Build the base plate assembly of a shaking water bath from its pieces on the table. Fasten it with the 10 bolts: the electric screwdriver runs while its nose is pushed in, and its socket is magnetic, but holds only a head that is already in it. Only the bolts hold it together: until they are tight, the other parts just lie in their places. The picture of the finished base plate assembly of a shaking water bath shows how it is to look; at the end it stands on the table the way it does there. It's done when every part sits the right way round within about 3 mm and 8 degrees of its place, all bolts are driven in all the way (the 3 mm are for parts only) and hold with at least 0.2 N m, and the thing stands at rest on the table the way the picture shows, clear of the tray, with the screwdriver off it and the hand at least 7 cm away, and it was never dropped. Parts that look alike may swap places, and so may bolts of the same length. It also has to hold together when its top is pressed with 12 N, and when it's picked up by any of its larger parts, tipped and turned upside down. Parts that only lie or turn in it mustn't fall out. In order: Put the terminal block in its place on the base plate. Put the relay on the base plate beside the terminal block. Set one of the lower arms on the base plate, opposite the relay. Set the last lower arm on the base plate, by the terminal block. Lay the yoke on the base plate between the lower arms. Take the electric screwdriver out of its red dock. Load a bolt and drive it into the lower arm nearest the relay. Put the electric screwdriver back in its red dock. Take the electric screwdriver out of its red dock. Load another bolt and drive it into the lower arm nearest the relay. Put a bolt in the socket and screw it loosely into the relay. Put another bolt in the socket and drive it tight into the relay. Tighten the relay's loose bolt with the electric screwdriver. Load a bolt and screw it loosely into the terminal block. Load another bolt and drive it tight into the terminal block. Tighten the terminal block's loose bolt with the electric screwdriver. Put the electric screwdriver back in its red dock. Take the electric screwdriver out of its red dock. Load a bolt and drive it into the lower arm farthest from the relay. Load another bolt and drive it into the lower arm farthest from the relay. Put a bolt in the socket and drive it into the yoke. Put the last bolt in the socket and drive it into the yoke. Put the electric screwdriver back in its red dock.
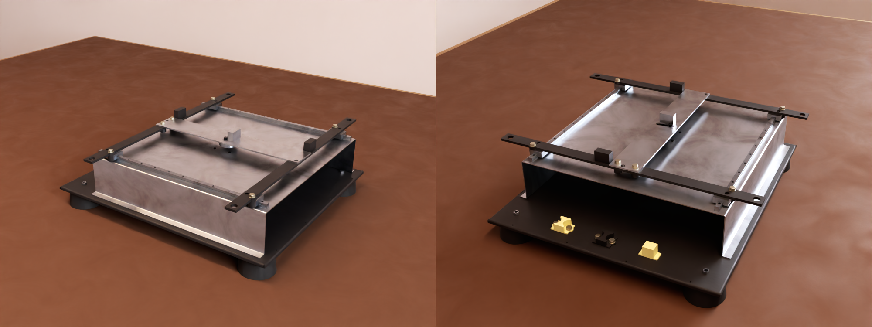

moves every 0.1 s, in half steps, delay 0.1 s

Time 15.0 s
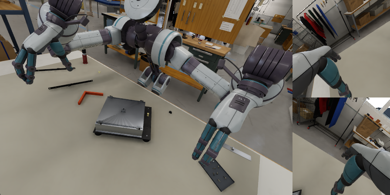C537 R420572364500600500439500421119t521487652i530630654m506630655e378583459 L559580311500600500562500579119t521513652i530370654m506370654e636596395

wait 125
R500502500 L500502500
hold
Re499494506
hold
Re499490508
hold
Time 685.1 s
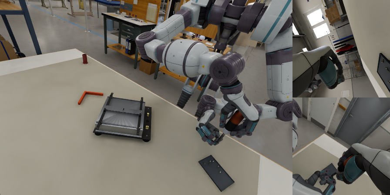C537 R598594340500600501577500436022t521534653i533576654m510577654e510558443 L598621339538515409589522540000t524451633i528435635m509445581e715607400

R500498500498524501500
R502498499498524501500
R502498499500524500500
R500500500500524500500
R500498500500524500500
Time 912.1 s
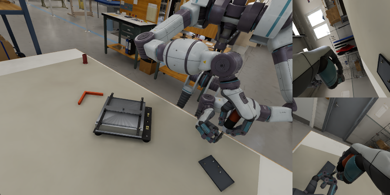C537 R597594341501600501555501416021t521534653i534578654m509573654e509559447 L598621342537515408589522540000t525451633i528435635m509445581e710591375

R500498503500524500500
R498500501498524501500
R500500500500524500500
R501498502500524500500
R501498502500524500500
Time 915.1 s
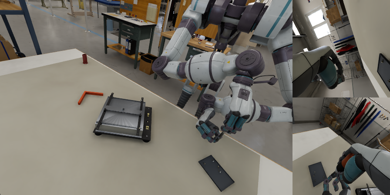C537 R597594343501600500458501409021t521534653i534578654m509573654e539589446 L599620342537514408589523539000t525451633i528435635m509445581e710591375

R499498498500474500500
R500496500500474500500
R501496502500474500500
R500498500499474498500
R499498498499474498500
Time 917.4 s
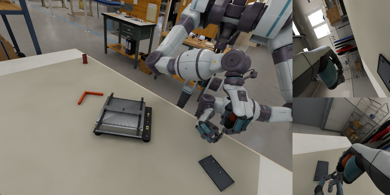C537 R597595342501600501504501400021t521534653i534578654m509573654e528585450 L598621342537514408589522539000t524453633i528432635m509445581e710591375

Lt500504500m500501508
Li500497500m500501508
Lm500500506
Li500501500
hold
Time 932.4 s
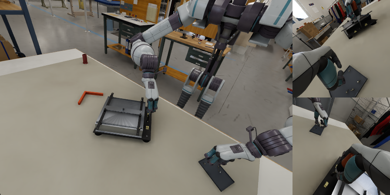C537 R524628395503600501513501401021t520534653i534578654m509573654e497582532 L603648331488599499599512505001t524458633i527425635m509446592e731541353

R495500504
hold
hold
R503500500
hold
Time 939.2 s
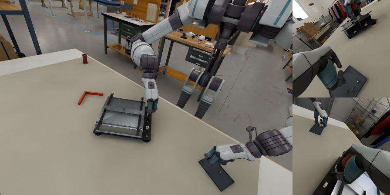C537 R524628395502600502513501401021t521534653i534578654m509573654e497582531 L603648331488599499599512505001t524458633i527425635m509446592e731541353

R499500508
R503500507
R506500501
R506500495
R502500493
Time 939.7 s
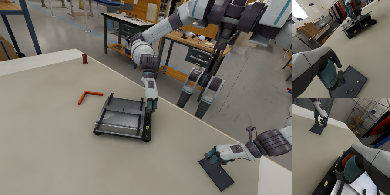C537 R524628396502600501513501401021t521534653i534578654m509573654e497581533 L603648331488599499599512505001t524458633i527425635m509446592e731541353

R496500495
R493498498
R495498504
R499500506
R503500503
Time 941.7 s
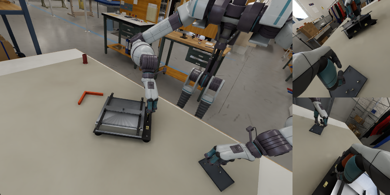C537 R524629395502600502513501401021t520534653i534578654m509573654e497582532 L603648331488599499599512505001t524458633i527425635m509446592e731541353

hold
hold
hold
hold
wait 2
R500500500
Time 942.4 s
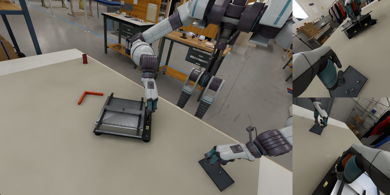C537 R524629395503600501513501401021t520534653i534578654m509573654e497581532 L603648331488599499599512505001t524458633i527425635m509446592e731541353

R503500500
hold
hold
hold
hold
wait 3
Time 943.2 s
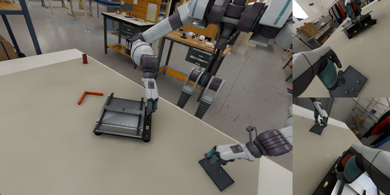C537 R524629395502600501513501401021t520534653i534578654m509573654e497582532 L603648331488599499599512505001t524458633i527425635m509446592e731541353

Rt505523493
hold
hold
hold
hold
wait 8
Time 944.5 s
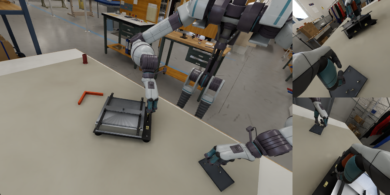C537 R524629395502600501513501401021t520535653i534578654m509573654e497582532 L603648331488599499599512505001t524458633i527425635m509446592e731541353

hold
hold
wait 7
Rt506523493
hold
hold
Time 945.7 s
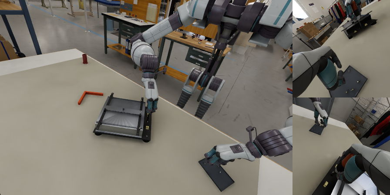C537 R524629395502600501513501401021t520535653i534578654m509573654e497582532 L603648331488599499599512505001t524458633i527425635m509446592e731541353

hold
hold
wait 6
Rt505523493
hold
hold
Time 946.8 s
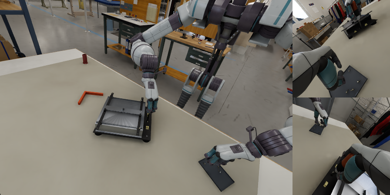C537 R524629395502600501513501401021t521534653i534578654m509573654e497582532 L603648331488599499599512505001t524458633i527425635m509446592e731541353

hold
hold
hold
hold
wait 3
R500502500
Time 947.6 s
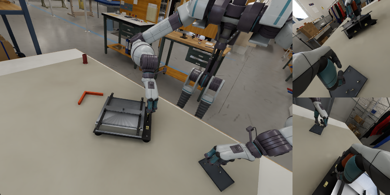C537 R524629395502600501513501401021t521534653i534578654m509573654e497582532 L603648331488599499599512505001t524458633i527425635m509446592e731541353

R498504501
hold
R500506500
R499508498
hold
R500506500
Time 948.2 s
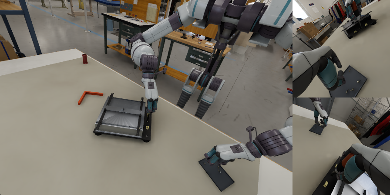C537 R524629395502600501513501401021t521534653i534578654m509573654e497582532 L603648332488599499599512505001t524458633i527425635m509446592e731541353

hold
R500508500
hold
hold
hold
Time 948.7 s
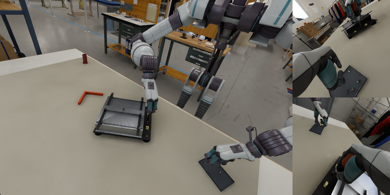C537 R524629395502600501513501401021t521534653i534578654m509573654e497582532 L603648332488599499599512505001t524458633i527425635m509446592e731541353

hold
hold
R500506503
hold
R500508500
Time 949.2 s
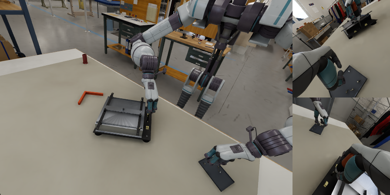C537 R524630395502600501513501401021t521535653i534578654m509573654e497582532 L603648331488599499599512505001t524458633i527425635m509446592e731541353

hold
hold
hold
hold
hold
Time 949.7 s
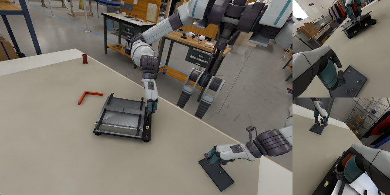C537 R524630395502600501513501401020t521534653i534578654m509573654e497582532 L603648332488599499599512505001t524458633i527425635m509446592e731541353

hold
R498506501
hold
R497506500
R499506498
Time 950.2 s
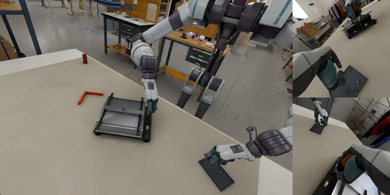C537 R524630395502600501513501401020t521535653i534578654m509573654e497582532 L603648331488599499599512505001t524458633i527425635m509446592e731541353

hold
hold
R500506500
hold
R498506501
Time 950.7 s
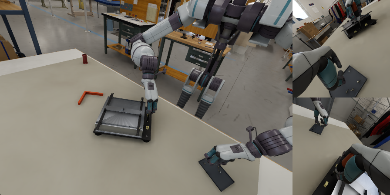C537 R524630395502600501513501401021t521534653i534578654m509573654e497582532 L603647331488599499599512505001t524458633i527425635m509446592e731541353

hold
hold
R497506500t511522494m500496499
R497506500t512522494
Rt514522494
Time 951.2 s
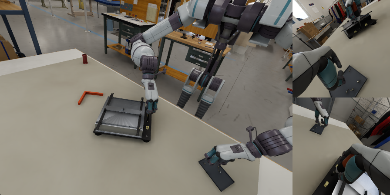C537 R524630395502600501514501401020t515535652i535577654m509574654e497582532 L603647331488599499599512505001t524458633i527425635m509446592e731541353

Rm499495498
Rm499497499
R500508500t507523493m500498499
hold
R498508501
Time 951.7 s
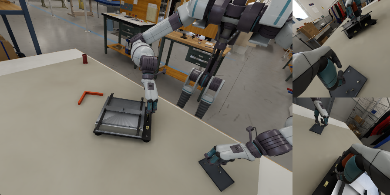C537 R524630395502600501513501401020t521534653i534578654m509572654e497582532 L603647331488599499599512505001t524458633i527425635m509446592e731541353

hold
Rm500499500
hold
hold
R500508500
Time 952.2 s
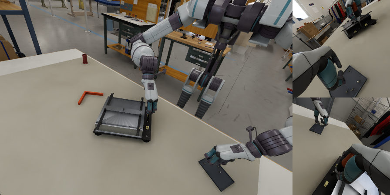C537 R524631395502600501513501401021t521534653i534578654m509572654e497582532 L603648331488599499599512505001t524458633i527425635m509446592e731541353

hold
hold
hold
hold
hold
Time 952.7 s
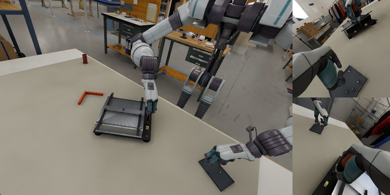C537 R524631395502600501513501401021t521534653i534578654m509572654e497582532 L603648332488599499599512505001t524458633i527425635m509446592e731541353

hold
hold
hold
R500506500
R500502500
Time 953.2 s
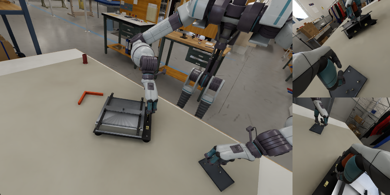C537 R524631395502600501513501401021t521534653i534578654m509572654e497582532 L603648332488599499599512505001t524458633i527425635m509446592e731541353

R498496501
R500490500
R500486497
R498480488t505523493
R498476481
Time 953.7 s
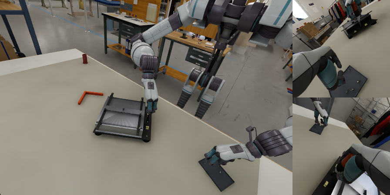C537 R524629395502600501513501401021t521534653i534578654m509573654e497582532 L603648331488599499599512505001t524458633i527425635m509446592e731541353

R501490482
R500500484
R498504491
R499506498
R501506502
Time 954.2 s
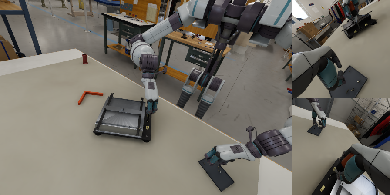C537 R523627391502600501513501401021t521534653i534578654m509572654e497582528 L603648331488599499599512505001t524458633i527425635m509446592e731541353

R501504502
R501504502
hold
hold
R500500500
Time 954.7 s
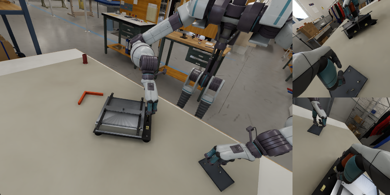C537 R523628391502600501513501401021t521534653i534578654m509572654e497583528 L603647331488599499599512505001t524458633i527425635m509446592e731541353

hold
hold
hold
hold
R500502500
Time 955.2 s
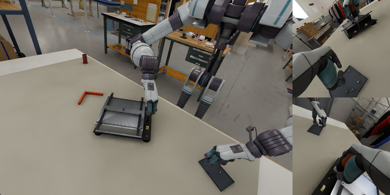C537 R523628391502600501513501401021t521534653i534578654m509572654e497583528 L603647331488599499599512505001t524458633i527425635m509446592e731541353

hold
R500504500
Rt505523494
R500506500
R501506502
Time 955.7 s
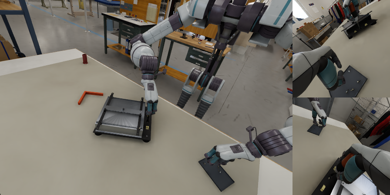C537 R523629391502600501513501401021t521534653i534578654m509572654e497583528 L603648331488599499599512505001t524458633i527425635m509446592e731541353

R500508503
hold
hold
R499506498
hold
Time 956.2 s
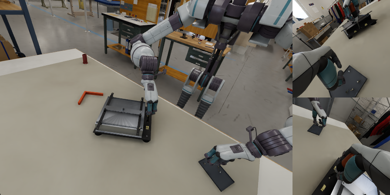C537 R523629392503600501513501401021t521535653i534578654m509573654e497583528 L603648332488599499599512505001t524458633i527425635m509446592e731541353

Rm500498499
R500504500
hold
R501504502
hold
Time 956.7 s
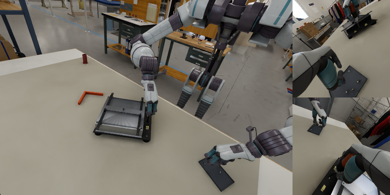C537 R523629391503600501513501401021t521534653i534578654m509572654e498583528 L603648331488599499599512505001t524458633i527425635m509446592e731541353

hold
R498506501
hold
hold
hold
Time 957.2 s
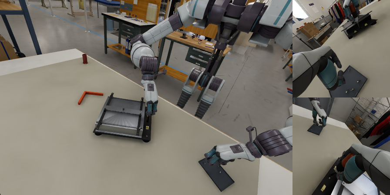C537 R523630391502600501513501401021t521535653i534578654m509572654e498583528 L603648331488599499599512505001t524458633i527425635m509446592e731541353

R500504500
hold
hold
hold
hold
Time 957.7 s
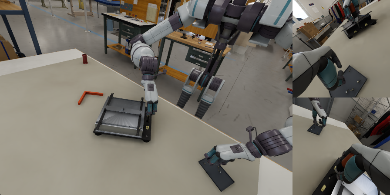C537 R524629391502600501513501401021t521535653i534578654m509572654e498583528 L603648331488599499599512505001t524458633i527425635m509446592e731541353

hold
hold
hold
R499506498
R499508498
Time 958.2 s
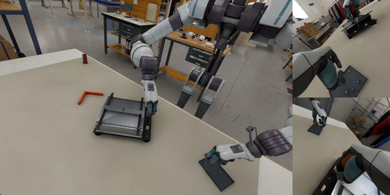C537 R524629391502600501513501401021t521535653i534578654m509572654e498583528 L603648331488599499599512505001t524458633i527425635m509446592e731541353

R497508500
hold
R497508500
hold
hold
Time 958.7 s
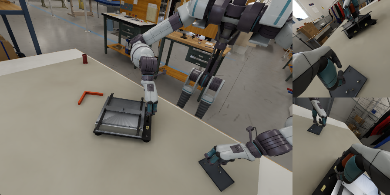C537 R523630391503600501513501401021t521534653i534578654m509572654e498583528 L603647331488599499599512505001t524458633i527425635m509446592e731541353

hold
hold
R500508500
hold
R497508500
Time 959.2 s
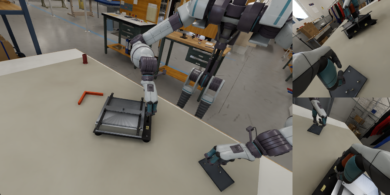C537 R523630391503600501513501401021t521534653i534578654m509572654e498583528 L603648332488599499599512505001t524458633i527425635m509446592e731541353

hold
hold
R500508500
hold
hold
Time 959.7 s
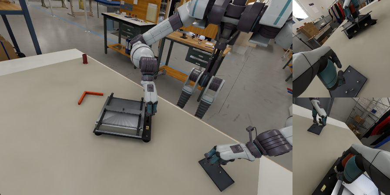C537 R523630391503600501513501401021t521534653i534578654m509572654e498583528 L603647332488599499599512505001t524458633i527425635m509446592e731541353

hold
R497508500
Rt511522494
Rt514522494m499495498
R497508500m499497499
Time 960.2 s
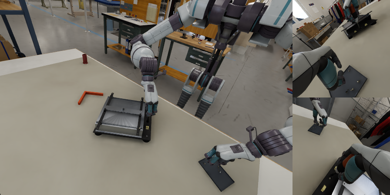C537 R524631391502600501514501401020t517535653i535577654m510573654e498583528 L603647332488599499599512505001t524458633i527425635m509446592e731541353

hold
R498508501t507524493
R498508501
hold
hold
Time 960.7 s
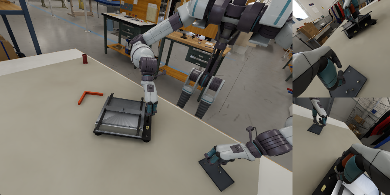C537 R523631391502600501513501401020t520534653i534578654m509572654e498583528 L603647332488599499599512505001t524458633i527425635m509446592e731541353

hold
hold
hold
hold
hold
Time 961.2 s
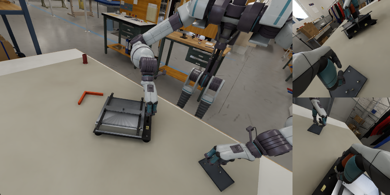C537 R523631391502600501513501401020t520534653i534578654m509572654e498583528 L603647332488599499599512505001t524458633i527425635m509446592e731541353

hold
hold
hold
hold
hold
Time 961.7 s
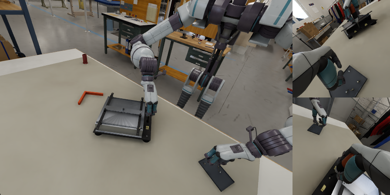C537 R523631391502600501513501401020t520534653i534578654m509572654e498583528 L603647332488599499599512505001t524458633i527425635m509446592e731541353

hold
hold
hold
hold
hold
